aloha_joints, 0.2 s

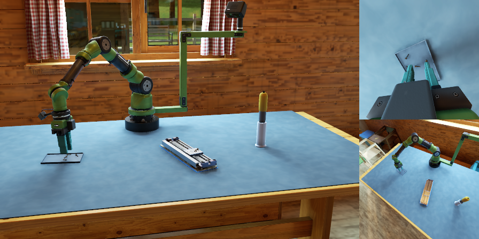R joints 54 44 14 82 -24 64 -127, 366 -338 44, 4 6 -100, 94 -34 2, 30. Camera 1844 -194 570, -94 20 -28, 20 98 0
[0.937, 0.774, 0.244, 1.439, -0.424, 1.123, -2.215, 0.32]

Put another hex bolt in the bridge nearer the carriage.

[0.948, 0.776, 0.254, 1.442, -0.450, 1.148, -2.363, 0.32]
